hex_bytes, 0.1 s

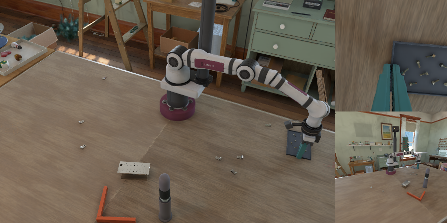R 526 942 787, 0 100 -1, 32 1 95, 3. Camera 1718, -1 67 75, 100 1 0

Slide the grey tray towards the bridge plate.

81F7EE80D800800800FF7
